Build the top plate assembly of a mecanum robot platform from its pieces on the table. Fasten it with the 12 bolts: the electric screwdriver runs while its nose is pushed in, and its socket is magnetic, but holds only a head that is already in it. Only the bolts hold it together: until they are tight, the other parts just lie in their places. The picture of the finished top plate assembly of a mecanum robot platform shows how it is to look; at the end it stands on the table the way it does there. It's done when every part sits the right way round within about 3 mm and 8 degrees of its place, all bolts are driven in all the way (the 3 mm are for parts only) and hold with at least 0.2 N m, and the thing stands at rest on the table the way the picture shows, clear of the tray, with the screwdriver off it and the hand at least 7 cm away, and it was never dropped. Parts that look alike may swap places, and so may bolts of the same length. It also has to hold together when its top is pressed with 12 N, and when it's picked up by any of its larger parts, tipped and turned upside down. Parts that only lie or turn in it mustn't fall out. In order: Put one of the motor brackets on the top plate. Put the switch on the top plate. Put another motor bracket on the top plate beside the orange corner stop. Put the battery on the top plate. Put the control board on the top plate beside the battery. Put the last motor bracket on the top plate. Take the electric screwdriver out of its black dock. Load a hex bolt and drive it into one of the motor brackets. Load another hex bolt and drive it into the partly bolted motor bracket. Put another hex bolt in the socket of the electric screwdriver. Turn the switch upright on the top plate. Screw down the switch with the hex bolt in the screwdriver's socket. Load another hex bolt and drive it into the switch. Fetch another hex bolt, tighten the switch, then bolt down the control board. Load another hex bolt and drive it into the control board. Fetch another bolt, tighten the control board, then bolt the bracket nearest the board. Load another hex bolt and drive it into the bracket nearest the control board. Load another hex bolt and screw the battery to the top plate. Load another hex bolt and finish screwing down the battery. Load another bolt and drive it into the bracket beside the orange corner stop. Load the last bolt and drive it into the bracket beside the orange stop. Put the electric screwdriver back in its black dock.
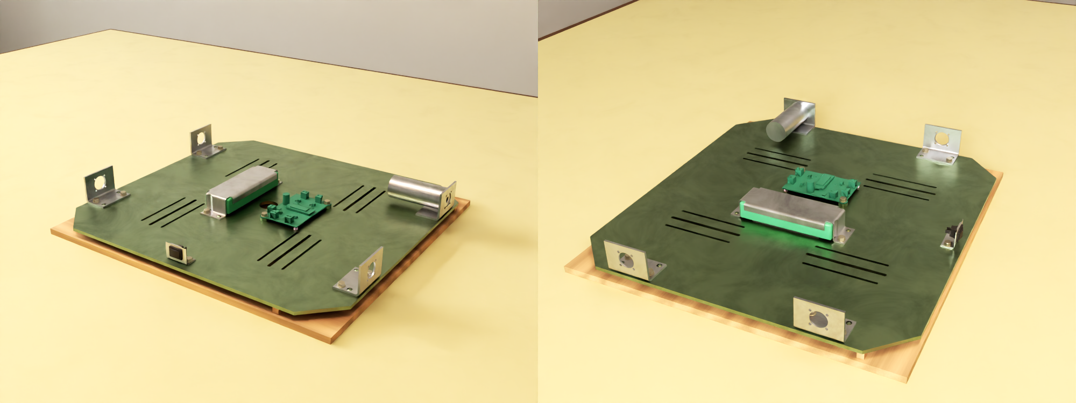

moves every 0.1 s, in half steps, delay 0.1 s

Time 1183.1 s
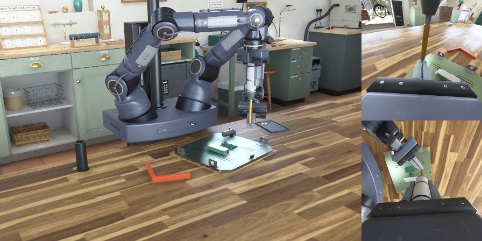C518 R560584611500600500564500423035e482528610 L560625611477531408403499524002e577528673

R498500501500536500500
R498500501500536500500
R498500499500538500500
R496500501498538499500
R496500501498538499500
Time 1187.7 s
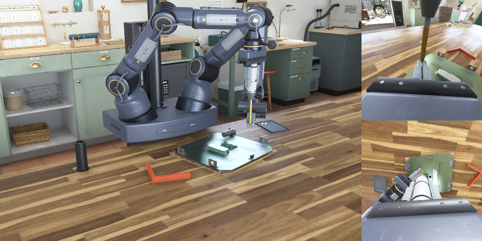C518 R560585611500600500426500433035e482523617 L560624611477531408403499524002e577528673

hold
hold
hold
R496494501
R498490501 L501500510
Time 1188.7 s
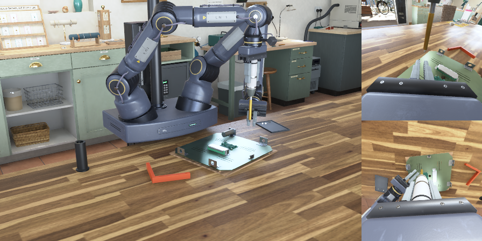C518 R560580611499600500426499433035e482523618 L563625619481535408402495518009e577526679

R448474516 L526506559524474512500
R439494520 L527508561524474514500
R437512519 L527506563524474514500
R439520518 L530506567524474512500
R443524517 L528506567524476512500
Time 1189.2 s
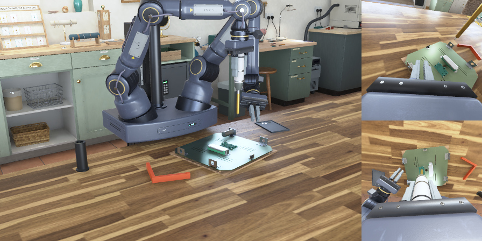C518 R548577615500600500426500433035e469515619 L571627636497553415402482493009e571517690

R447528518 L528506567524476512500
R447534518 L529504569526474514500
R447538518 L529504569526474514500
R450540515 L530506567524474512500
R454544514 L533508568524474512500
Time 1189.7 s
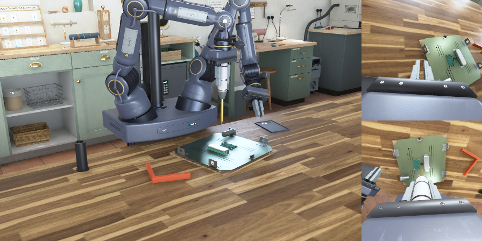C518 R533586620500600500426500433035e457510620 L580629655507571430410475465009e560510704

R460546513 L530508567524476512500
R466548511 L526510566524476512500
R473546509 L528512567526474512500
R483540505 L528512565524474512500
R488534503 L528512567524474514500
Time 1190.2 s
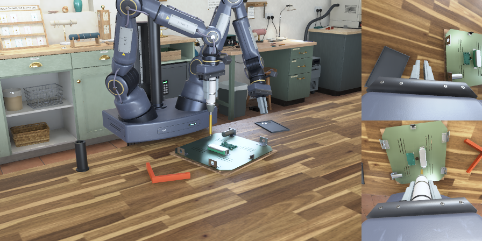C518 R524600624500600500426500433035e452509620 L588632674512586451425476439009e554508710

R494528502 L526514568524474514500
R496520501 L525514564524474512500
R496514501 L523516562524474512500
R496510501 L523518562526474514500
R498506499 L524520558524474514500
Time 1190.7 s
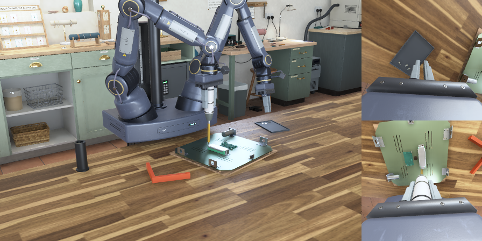C518 R522608624499600500426500433035e455510619 L596636692510596475445484418009e557509705

R498502499 L520524553524474512500
L515530548524476512500
L509536533519482509500
L505542519512486505500
L501536510507492502500
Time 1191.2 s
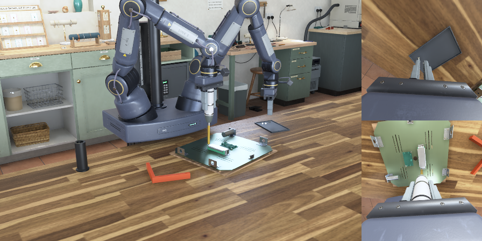C518 R522610623499600500426500433035e455510618 L602644705501600497466498406009e568517686

L497524505
L496512501
hold
hold
hold
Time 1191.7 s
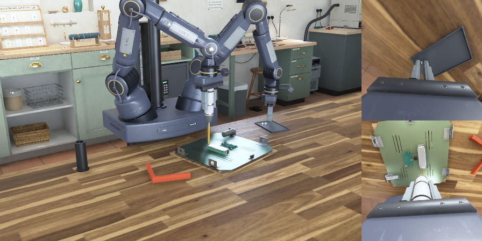C518 R522610624499600500426500433035e455510618 L602650706500600501469500405009e574521684

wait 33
R500498500 L498504501
R501500498 L497510503
R501502498 L497510503
R501502498 L496508501
L496506501
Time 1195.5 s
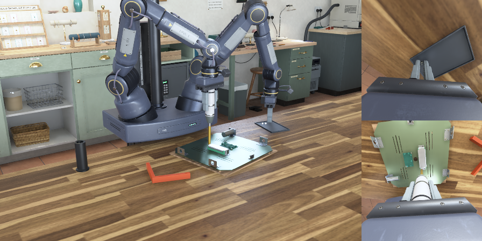C518 R523611623499600500426499433035e456511618 L602652706500600500469500405009e575522685

R498500501 L498504501
hold
R496500501
R496500501
R498500501
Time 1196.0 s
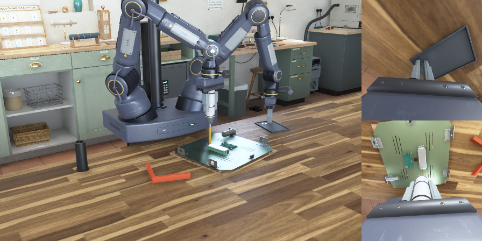C518 R523611623499600500426500433035e457511618 L602653706500600501469500405009e577523685

R498500501
hold
R496500501
hold
R496500501
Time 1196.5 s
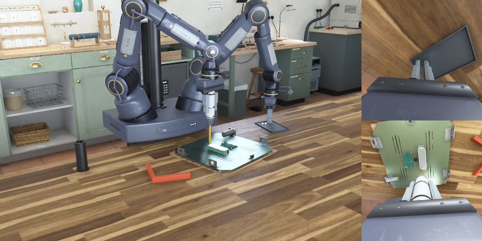C518 R523612623499600500426500433035e457511618 L602653706500600501469500405009e576523685

L498498501500500500491
R498502501
hold
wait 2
L498498499
L501498498
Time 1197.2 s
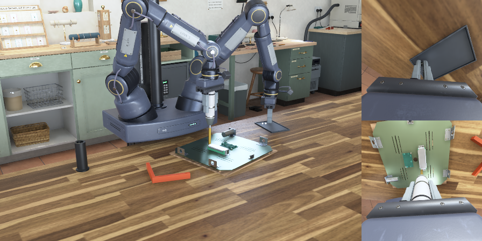C518 R523612623499600500426499433035e457511618 L602653706500600501469500405006e577523685

L503498495
L505498495
L503496495
L501496498500500500514
L500498500500500500503
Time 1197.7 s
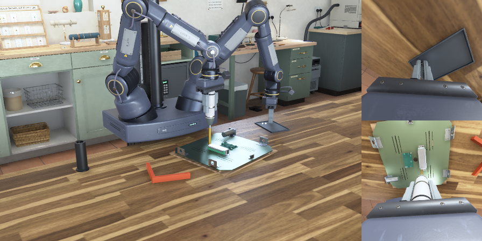C518 R523612623499600500426499433035e457511618 L603653705500600501469500405006e576524683

L498498501
L498492501
L496486499501498502500
L492488500502498506500
L486490504502498508500
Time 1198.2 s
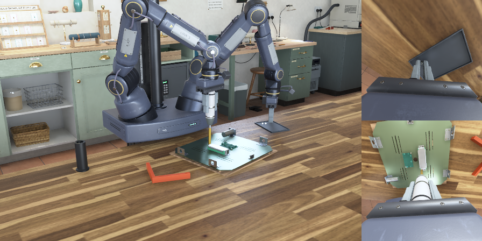C518 R523612623499600500426499433035e457511618 L603651705499600501470500405008e575523682

L487492506502498508500
L490494503502498506500
hold
hold
hold
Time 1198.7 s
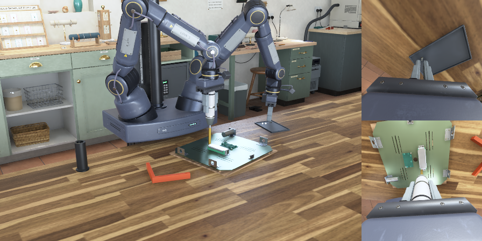C518 R523612623499600500426499433035e457511618 L601650705493600502471500404008e575523679

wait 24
L496500501
R499498502 L497506503
L497512503
R499498502 L496512501
L496508501
L496504501
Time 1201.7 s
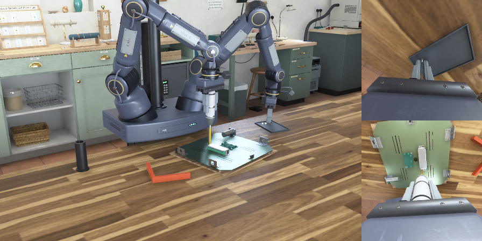C518 R523612623499600500426499433035e457511618 L600653705493600502471500404008e576525680

R496500501 L498502501
hold
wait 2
R498500501 L498500501500500500492
hold
hold
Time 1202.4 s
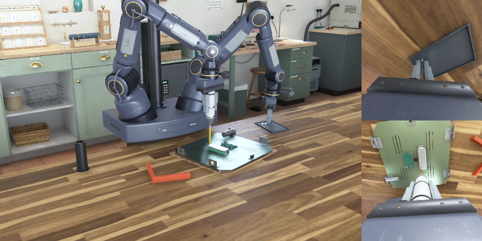C518 R523612623499600500426499433035e457511618 L600653705493600502471500404008e577525680

hold
hold
hold
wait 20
R496498501
hold
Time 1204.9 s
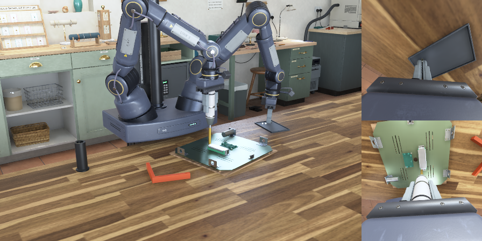C518 R523612623499600500426499433035e457511618 L600653706493600502471500404002e577525680

R497498503
hold
R498500501
hold
hold
